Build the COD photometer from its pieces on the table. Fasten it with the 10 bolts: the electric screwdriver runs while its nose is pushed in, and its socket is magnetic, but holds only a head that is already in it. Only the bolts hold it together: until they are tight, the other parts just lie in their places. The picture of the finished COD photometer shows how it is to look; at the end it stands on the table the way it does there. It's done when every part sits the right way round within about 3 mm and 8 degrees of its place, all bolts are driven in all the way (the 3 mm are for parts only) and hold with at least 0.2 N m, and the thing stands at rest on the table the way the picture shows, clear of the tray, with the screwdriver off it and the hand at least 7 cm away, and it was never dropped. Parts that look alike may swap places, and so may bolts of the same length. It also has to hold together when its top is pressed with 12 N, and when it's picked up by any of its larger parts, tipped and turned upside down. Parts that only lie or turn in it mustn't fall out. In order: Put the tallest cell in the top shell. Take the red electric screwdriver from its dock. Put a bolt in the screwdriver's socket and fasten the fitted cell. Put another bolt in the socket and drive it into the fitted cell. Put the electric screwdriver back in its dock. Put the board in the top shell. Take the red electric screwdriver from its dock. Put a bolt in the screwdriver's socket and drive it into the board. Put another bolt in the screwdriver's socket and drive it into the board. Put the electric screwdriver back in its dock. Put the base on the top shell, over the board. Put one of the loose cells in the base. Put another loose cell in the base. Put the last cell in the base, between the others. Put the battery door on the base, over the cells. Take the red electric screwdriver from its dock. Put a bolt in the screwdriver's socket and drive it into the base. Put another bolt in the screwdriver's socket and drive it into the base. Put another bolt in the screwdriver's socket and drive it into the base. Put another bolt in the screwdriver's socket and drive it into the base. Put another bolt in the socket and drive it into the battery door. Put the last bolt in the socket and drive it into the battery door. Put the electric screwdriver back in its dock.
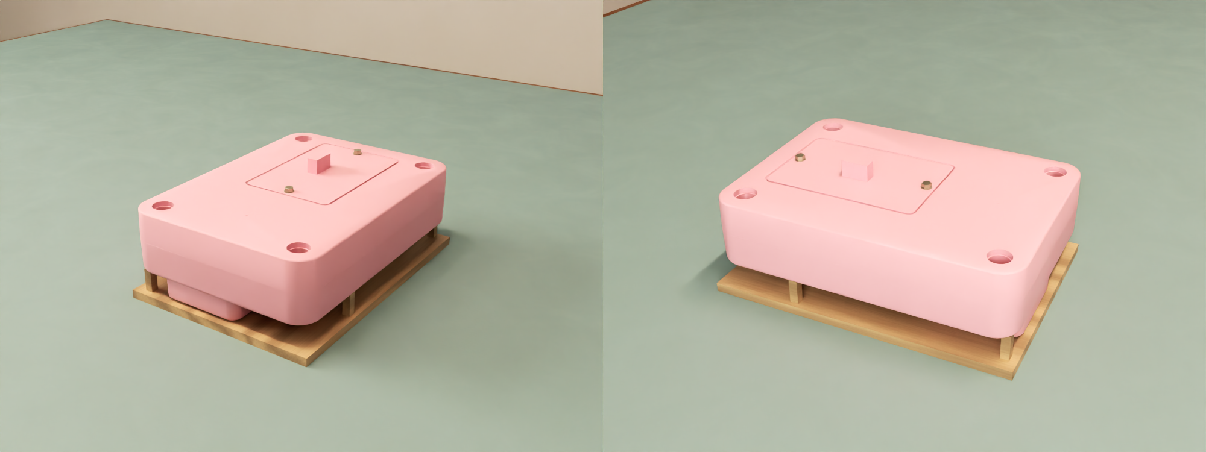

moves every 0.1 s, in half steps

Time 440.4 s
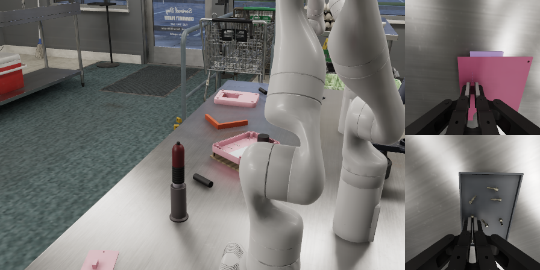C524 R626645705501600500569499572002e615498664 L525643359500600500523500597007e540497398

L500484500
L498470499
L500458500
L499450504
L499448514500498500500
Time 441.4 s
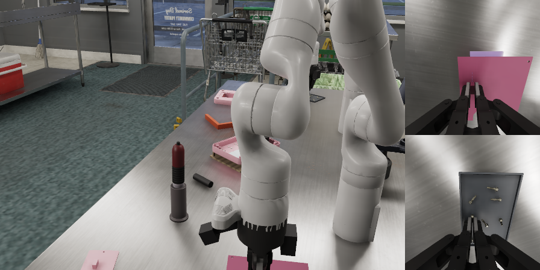C524 R626645705501600500569499572002e615498664 L523628375500600500515500599007e546486417

L490486605500486500500
L491486606500484500500e513478573
L493488605501484498500
L494490606501484498500
L495490604500486500500
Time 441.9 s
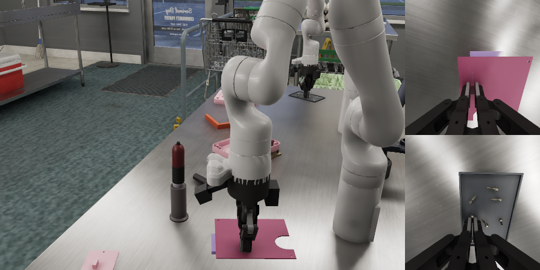C524 R626645705501600500569499572002e615498664 L520625406501600499499501600007e551480435

L497490603502486501500
L501490601503486500500
L505492596501486498500
L507494593500486500500
L507494590502486501500
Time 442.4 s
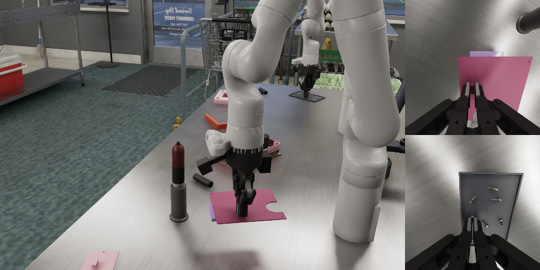C524 R626645705501600500569499572002e615498664 L521623431500600499486501599007e558477448

L508494589503486500500
L509494587501486498500
L514496588500486500500
L516498588500488500500
L519498588502488501500
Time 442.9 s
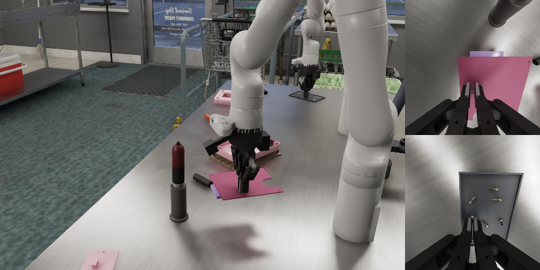C524 R626645705501600500569499572002e615498664 L524623454500600499474501597007e565476457

L519498588503486500500
L522500587501486498500e521500535
L525500587501486498500
L529500588500486500500
L531500589502486501500
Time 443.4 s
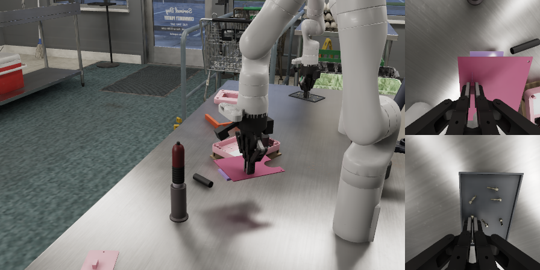C524 R626645705501600500569499572002e615498664 L531623477500600499461501592007e571476465

L535502590501486498500
L538504593501486498500
L541504595501486498500
L543506596502486501500
L545506598502484501500
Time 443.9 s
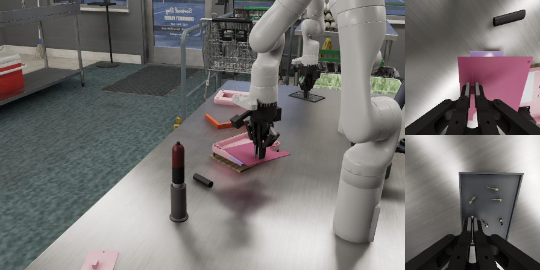C524 R626645705501600500569499572002e615498664 L542624502500600499449501586007e576478476

L544508595501484498500
L545508590501486498500
L543508581501488498500
L537506571503488500500
L530506558501490498500
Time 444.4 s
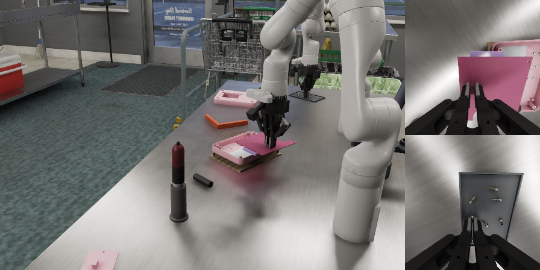C524 R626645705501600500569499572002e615498664 L552626524501600500439501579007e583482489

L525504549500492500500
L518504538
L513502526502496501500
L506502512
L503500505
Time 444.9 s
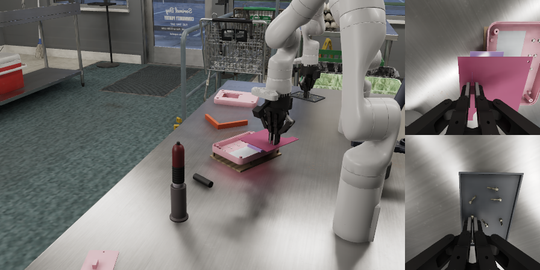C524 R626645705501600500569499572002e615498664 L556627531500600500436500577007e586484494

L500498500501500498500
hold
hold
hold
L500500500
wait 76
L497498500499500502500
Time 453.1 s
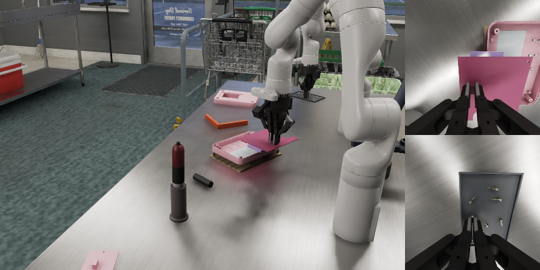C524 R626645705501600500569499572002e615498664 L556627531501600500436501577007e585484494

L489498501
L475500503499500502500
L461500504
L449498505497498503500
L438498507
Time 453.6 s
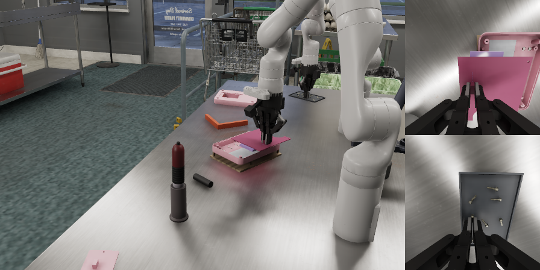C524 R626645705501600500569499572002e615498664 L549627532499600498435501576007e583486496

L434498508496500505500
L440500508
L458506507499500504500
L478514508e497514523
L501520508
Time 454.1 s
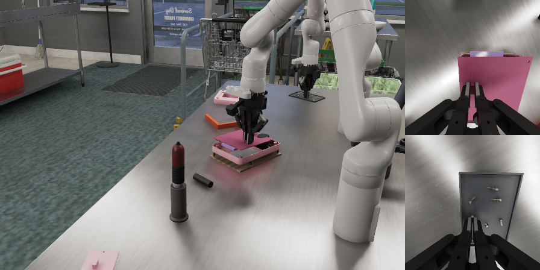C524 R626645705501600500569499572002e615498664 L536628534497600497435501576007e578490502

L510516510
L512512510
L512508510500500500500
L509506508
hold
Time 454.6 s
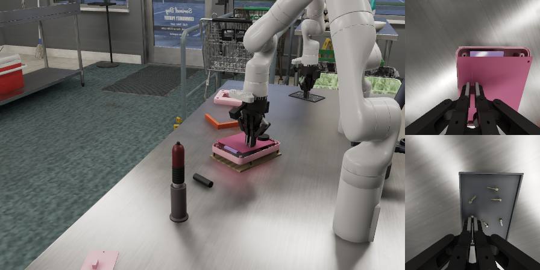C524 R626645705501600500569499572002e615498664 L539632536496600496435500576007e579491505

L502500501
hold
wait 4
L502502501
L500504503
L502508501
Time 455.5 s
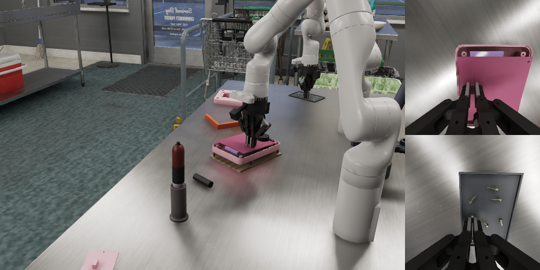C524 R626645705501600500569499572002e615498664 L539632536496600497435500576007e579492505

L500506500
L502506501
hold
L503502503
L503500503
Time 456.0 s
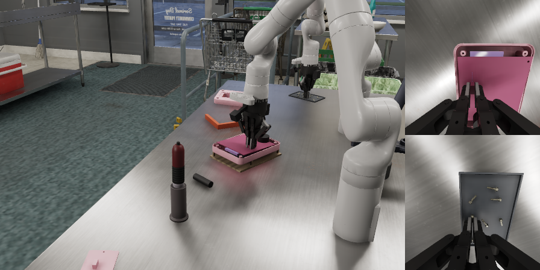C524 R626645705501600500569499572002e615498664 L539634537496600496435500576007e579493506

L504502501501500498500
L502504501503500497500
L500504500504500495500
L500506500
L500506500501500498500
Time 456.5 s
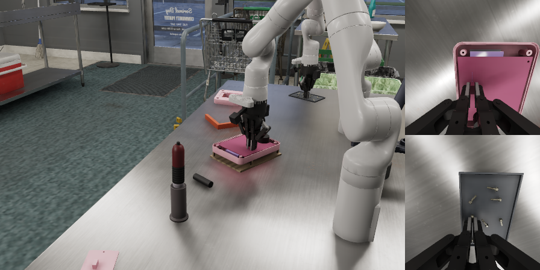C524 R626645705501600500569499572002e615498664 L540635537499600498435501576007e577493506

L500506500
hold
L498502499
hold
L498502499
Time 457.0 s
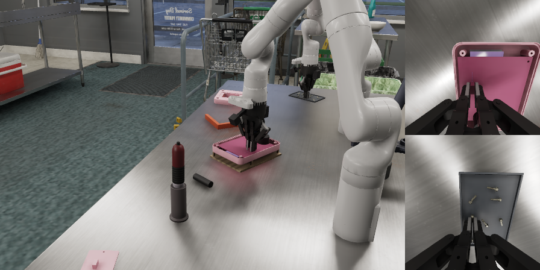C524 R626645705501600500569499572002e615498664 L539636537500600498435501576007e576493506

L498502499503500500500
L500504500
hold
hold
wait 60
L500500500500500500514
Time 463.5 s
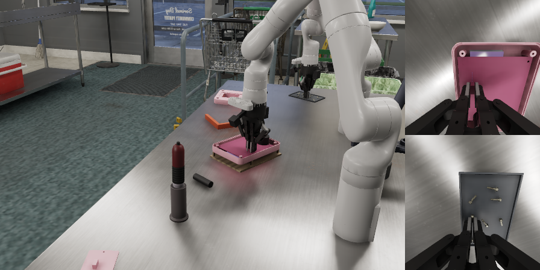C524 R626645705501600500569499572002e615498664 L539637537500600500435500576007e575493506

L500500500500500500513
hold
hold
L500498500
L500490500
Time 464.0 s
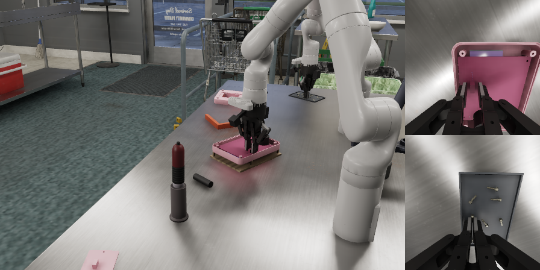C524 R626645705501600500569499572002e615498664 L539636537500600499435500576021e575493506

L500478500
L500468500
L500466500
L500472500
L500482500
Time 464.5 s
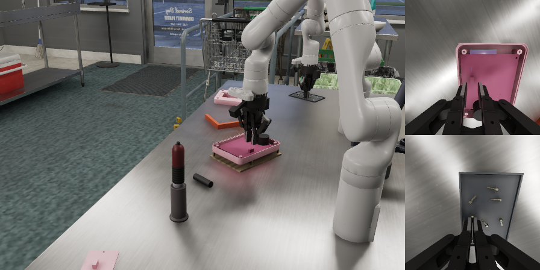C524 R626645705501600500569499572002e615498664 L539629537500600500435500576021e577490501

L501492498
L500496500
hold
hold
hold
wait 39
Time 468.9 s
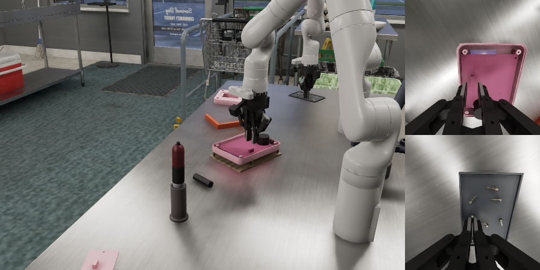C524 R626645705501600500569499572002e615498664 L539628537500600500435500576021e578489501

hold
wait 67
L498498499500500500505
L495488491500506500500
L485476480500512500500
L473458463501520498500
